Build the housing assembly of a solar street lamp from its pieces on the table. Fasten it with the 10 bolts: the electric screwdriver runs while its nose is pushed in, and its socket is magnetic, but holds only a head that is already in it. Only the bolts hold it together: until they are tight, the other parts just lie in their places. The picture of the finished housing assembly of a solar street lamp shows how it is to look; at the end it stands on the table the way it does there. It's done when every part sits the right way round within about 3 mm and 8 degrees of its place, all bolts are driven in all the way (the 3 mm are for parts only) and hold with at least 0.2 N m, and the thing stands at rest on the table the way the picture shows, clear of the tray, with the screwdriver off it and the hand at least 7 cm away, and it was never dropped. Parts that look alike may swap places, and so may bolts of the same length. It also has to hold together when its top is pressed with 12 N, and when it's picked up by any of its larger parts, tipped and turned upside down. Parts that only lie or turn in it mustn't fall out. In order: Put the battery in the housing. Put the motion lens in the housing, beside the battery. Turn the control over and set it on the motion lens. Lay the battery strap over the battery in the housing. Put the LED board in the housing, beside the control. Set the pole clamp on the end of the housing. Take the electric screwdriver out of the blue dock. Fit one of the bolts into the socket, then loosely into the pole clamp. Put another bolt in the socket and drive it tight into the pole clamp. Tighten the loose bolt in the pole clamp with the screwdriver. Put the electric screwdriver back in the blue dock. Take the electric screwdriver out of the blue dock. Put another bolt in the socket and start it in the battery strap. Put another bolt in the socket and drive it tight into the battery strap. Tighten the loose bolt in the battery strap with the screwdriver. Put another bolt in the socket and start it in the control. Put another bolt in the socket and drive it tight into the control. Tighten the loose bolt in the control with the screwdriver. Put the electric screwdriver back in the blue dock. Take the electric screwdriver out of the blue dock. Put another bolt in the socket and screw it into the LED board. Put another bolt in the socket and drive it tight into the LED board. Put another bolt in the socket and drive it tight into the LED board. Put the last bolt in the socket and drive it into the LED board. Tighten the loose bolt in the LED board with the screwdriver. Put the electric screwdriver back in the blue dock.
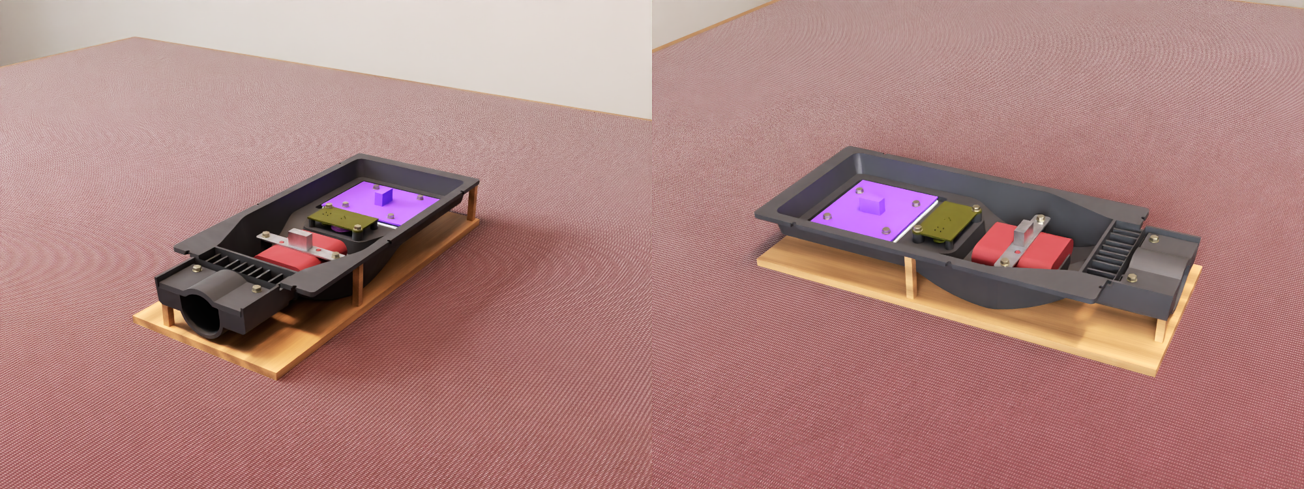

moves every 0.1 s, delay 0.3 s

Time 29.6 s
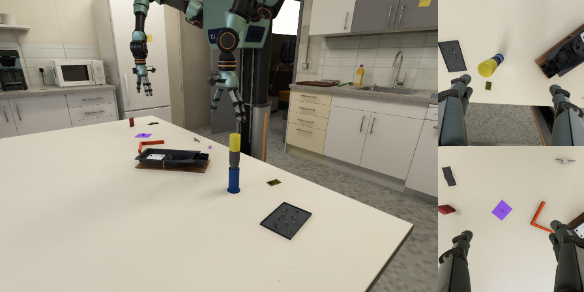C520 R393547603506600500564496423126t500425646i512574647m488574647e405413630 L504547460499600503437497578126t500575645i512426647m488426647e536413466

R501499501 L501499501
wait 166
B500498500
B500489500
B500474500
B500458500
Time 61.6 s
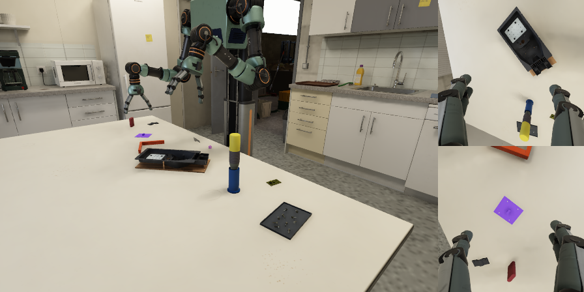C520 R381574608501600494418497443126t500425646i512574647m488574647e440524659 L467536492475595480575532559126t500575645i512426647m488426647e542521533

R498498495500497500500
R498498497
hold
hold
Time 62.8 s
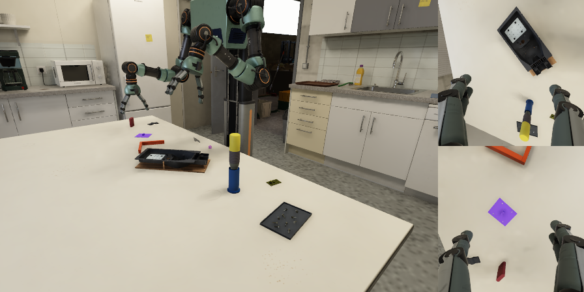C520 R378573603500600494423497436126t500425646i512574647m488574647e438523653 L467536492475595480575532559126t500575645i512426647m488426647e542521533

R501523500e500525500 L500523500e499525499
R500521500e500524500 L500522500e499524499
R500516500e500518500 L501516501e499518499
hold
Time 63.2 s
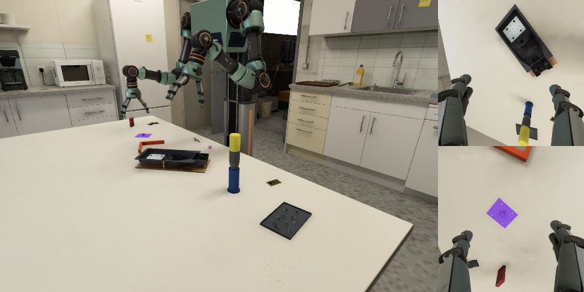C520 R378580603501600494423497436126t500425646i512574647m488574647e438528653 L467542492475595480575532559126t500575645i512426647m488426647e543526534

R501501501 L501501501
hold
hold
hold
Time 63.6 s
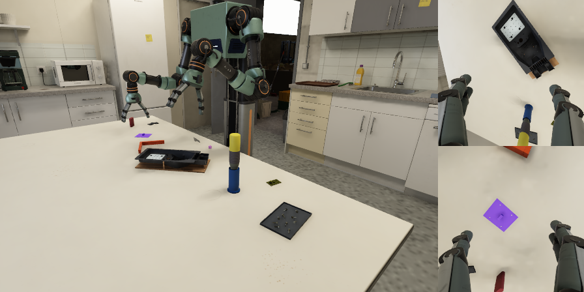C520 R378585602500600494423497436126t500425646i512574647m488574647e438535653 L467548491475595480575532559126t500575645i512426647m488426647e543533533

hold
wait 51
R498500506500498501500t500507500i500493500m500493500
R494501515500494501500t500512500i500488500m500488500
R488502526499489500500t500511500i500489500m500489500
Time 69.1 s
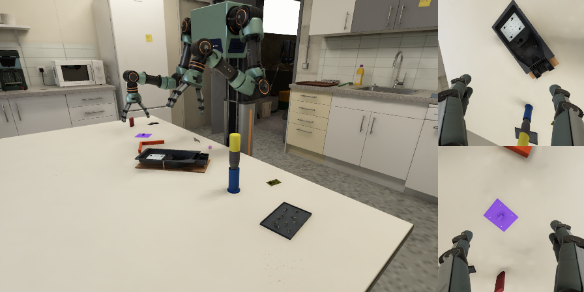C520 R378585603500600494423497436126t500425646i512574647m488574647e438535653 L467548491475595480575532559126t500575645i512426647m488426647e543533534

R482502535499485500500t500509499i500490499m500490499
R479503542500483500500t500507500i500489500m500489500
R479504544500482500500t500506500i500489500m500489500
R478503545500482500500t500506500i500488500m500488500
